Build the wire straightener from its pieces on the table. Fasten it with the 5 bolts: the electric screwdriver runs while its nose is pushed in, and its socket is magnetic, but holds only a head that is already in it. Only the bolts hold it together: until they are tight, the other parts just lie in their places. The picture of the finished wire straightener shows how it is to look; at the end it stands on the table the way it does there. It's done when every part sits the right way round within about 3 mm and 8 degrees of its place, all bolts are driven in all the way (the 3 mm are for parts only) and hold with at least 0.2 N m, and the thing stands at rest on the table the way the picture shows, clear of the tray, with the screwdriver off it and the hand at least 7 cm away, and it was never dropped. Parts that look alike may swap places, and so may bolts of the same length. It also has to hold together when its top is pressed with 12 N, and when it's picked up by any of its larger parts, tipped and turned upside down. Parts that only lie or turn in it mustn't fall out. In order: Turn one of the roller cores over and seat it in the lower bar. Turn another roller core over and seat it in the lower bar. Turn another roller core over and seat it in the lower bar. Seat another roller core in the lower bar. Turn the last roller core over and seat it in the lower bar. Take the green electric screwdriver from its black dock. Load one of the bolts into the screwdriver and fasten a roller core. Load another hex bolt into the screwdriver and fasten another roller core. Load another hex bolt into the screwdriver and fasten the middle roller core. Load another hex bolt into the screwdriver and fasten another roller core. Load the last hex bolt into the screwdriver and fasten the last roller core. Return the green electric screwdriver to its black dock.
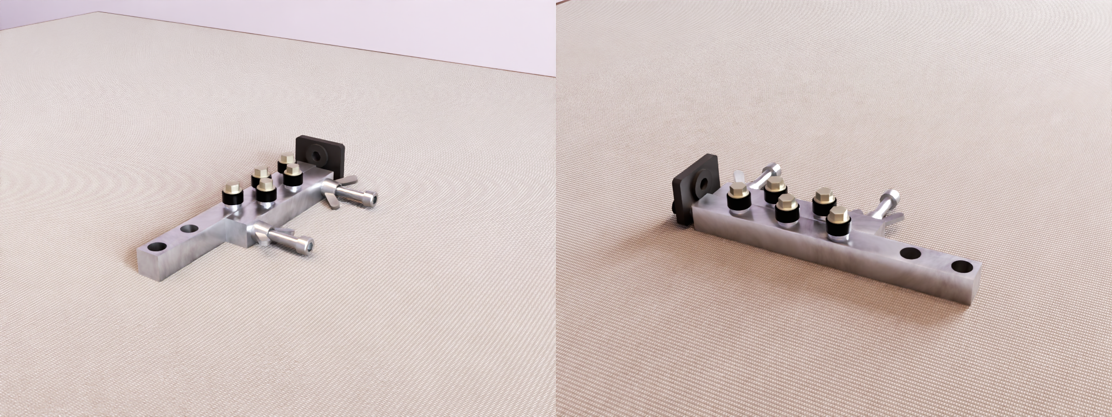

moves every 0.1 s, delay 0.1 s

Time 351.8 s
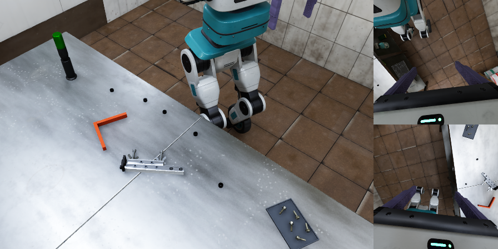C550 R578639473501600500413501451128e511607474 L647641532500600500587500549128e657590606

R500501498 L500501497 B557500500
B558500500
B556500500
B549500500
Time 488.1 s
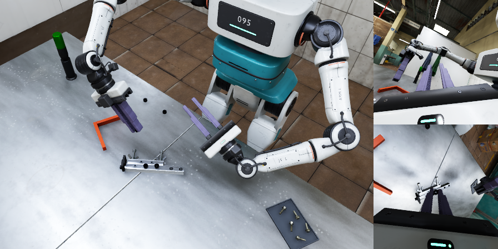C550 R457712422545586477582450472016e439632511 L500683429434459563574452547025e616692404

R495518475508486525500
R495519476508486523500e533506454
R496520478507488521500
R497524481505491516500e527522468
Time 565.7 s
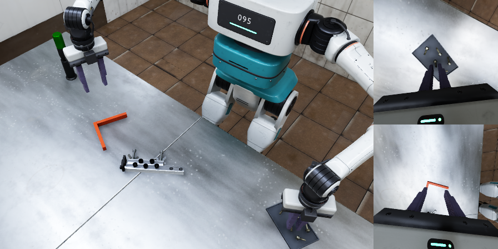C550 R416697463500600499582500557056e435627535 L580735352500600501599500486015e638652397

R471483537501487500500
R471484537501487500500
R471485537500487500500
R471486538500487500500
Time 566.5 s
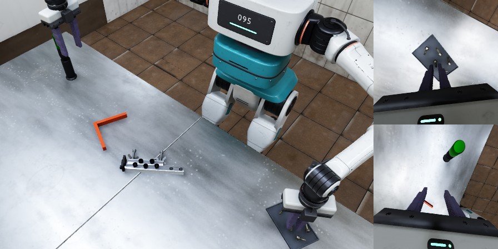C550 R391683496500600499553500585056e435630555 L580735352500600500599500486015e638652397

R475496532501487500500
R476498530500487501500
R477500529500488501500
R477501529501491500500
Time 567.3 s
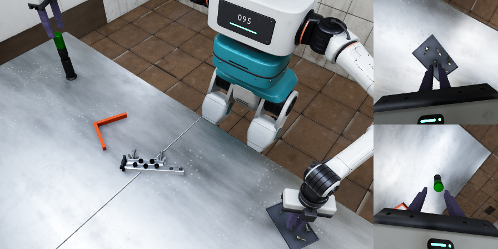C550 R370683522500600500526500597056e435632556 L580735352500600500599500486015e638652397

hold
hold
R500500500
hold
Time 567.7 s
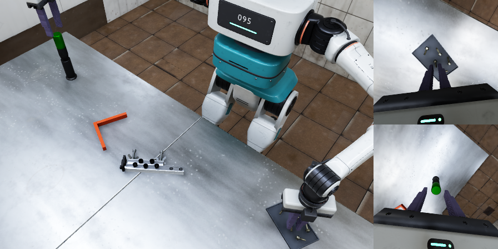C550 R369683523500600501526500597056e435631555 L580735352500600500599500486015e638652397

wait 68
R500501500 L500501500
R500505501 L500504500
R501512501 L501508500
R501523501 L501511500
R501532501 L501511500499500501500
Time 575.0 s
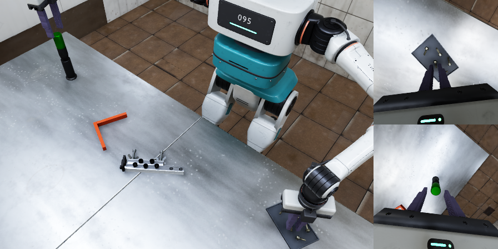C550 R369685523500600501526499597056e435633556 L581737352500600501599500486015e638652397

R501538501 L500510500
R501539500 L501508500500500500484
R500538500 L500505500
R500535500
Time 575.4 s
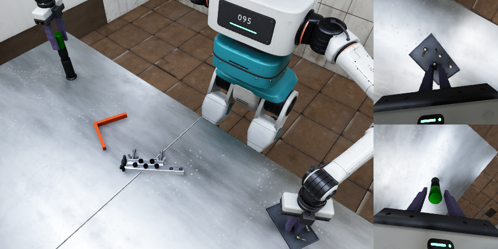C550 R369699524500600501526499597056e435638560 L581741352500600500599500486015e638654397

R500526499
R500516499
R500507499
hold
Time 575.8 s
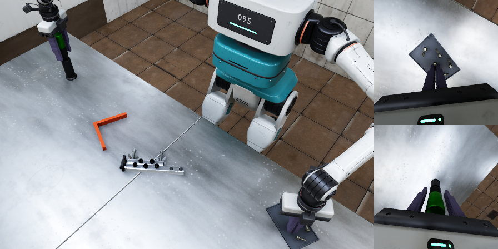C550 R369713524500600501526499597056e435642560 L581741352500600500599500486005e638654397

hold
R500500500500500500460
R500500500500500500460
R500500500500500500460
hold
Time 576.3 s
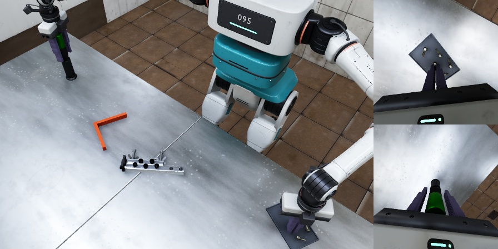C550 R369714524500600501526500597046e435642560 L581741352500600500599500486004e638654397

R501500501500500500463
hold
hold
hold
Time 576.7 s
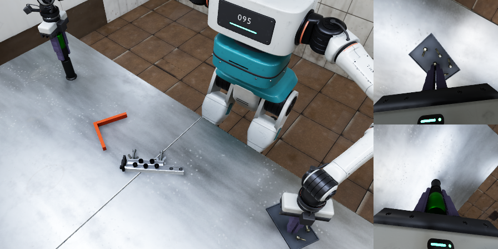C550 R369714523499600500526501597036e435642561 L581741352500600500599500486004e638654397

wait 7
R501500501501500499500
hold
hold
hold
R501499501 L500502500
R501495501 L500497500
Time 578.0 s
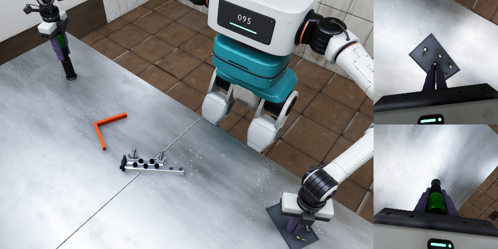C550 R369714523500600500526500597036e435642560 L581741352500600500599500486004e638654397

R501488501 L500490500
R501474501 L497476502502498500500
R500461501 L492464505505496500500
R500455500 L480466512510491499500
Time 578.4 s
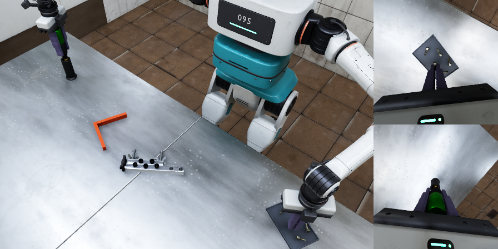C550 R370706524500600500526500597036e435641561 L580734353500600502599501488004e638652397

R501454498 L466476520515486499500
R504462493e501485495 L455488525519483500500
R510472486 L450496527522481502500
R520485476501499500500 L449501527523480503500
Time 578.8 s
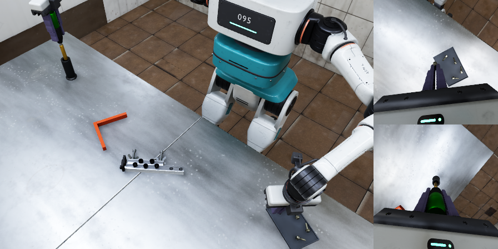C550 R371688522500600500526500597036e435635559 L564725361497597526599501510004e626650393

R528494466 L449502526522480505500
R532498462500498500500 L449501527521479508500
R535499461499498499500 L450501527521479509500
R536499461499498499500 L450501525520479511500
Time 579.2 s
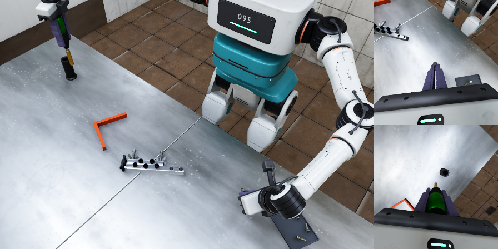C550 R383686508499600501524499597036e436634559 L541725373477582553591500541004e610657391

R536501460e499495491 L448501524519479513500
R536501460500498499500 L447499522518479514500e504524505
R535500460 L446498521517479515500
R534500460499498500500 L446497520516479517500
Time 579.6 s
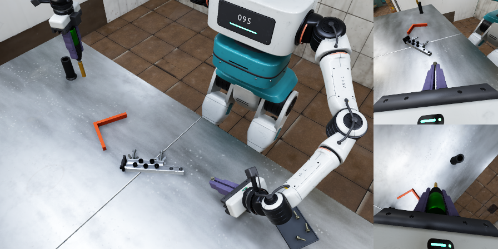C550 R399687490500600501521499598036e435632556 L518725384445557561574500567004e607668393

R534499461499498500500 L447497519515479519500
R534498462499498499500e499490477 L450498517512481518500
R533499462500498499500 L453499516509484515500
R532499461500498500500 L459500515506488511500
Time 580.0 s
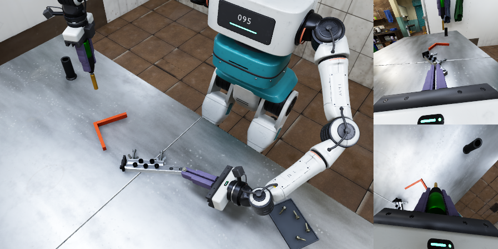C550 R412687475500600501519499598036e434630546 L497724391420530552555499584004e609682399

R532500460499498500500 L466501515503493506500
R532499459499498500500 L475500513500497503500
R533499459e506492463 L483500510
R533500460500498500500 L492500505
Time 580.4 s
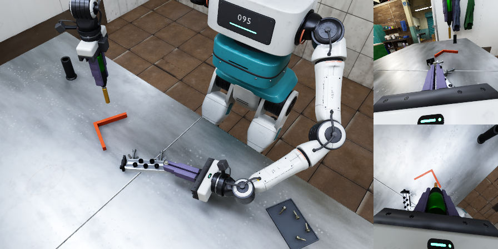C550 R428687456500600501516499599036e435627532 L481724398412518544544499590004e604689403

R532500462
R533500462499498500500 L500499500
R534501461499498500500
R534501461500498500500e517496462
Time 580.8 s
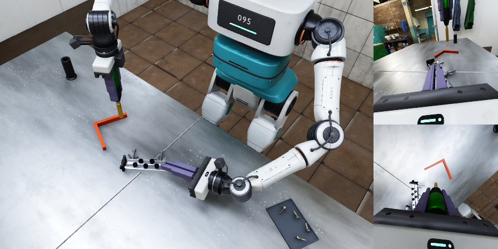C550 R443688439500600501513499599036e439624515 L480724398412518543544500590004e603690403

R533499462500498500500
R533498462499498500500
R534498461499498500500
R533499461499498500500
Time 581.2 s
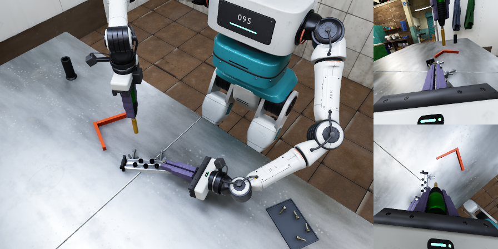C550 R458688422500600501510499599036e448624498 L480724398412518544544500590004e603690404

R533500461499498500500
R530500464
R527500467
R520500476
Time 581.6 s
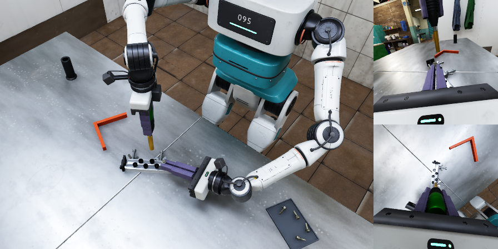C550 R472688405501600501508499600036e463626481 L480724398412518543544500590004e603690404

R513499485500499500500
R506498492
hold
R499499500499500501500
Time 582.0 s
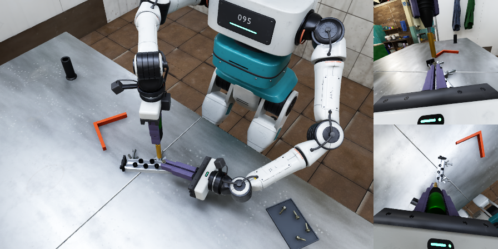C550 R477689399501600501507498600036e473628473 L480724398412518544544500590004e603689404

R499499501
hold
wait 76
L499500501
L495500502
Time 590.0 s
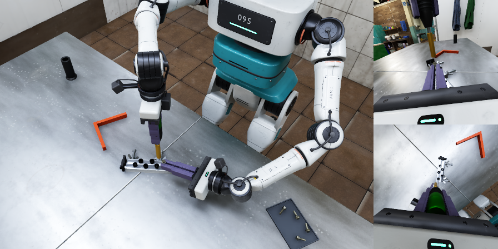C550 R477689399500600501507499600036e472628474 L480724398412518544544500590004e603690404

L491499504
L491495504
L494491502
L497489501
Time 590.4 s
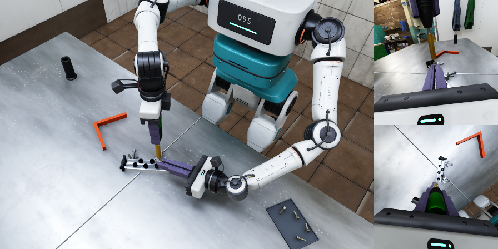C550 R477689399500600501507499600036e472628474 L477724400412518544544500590004e600689404

L499489501
L500490501e503493495
L499489500
hold
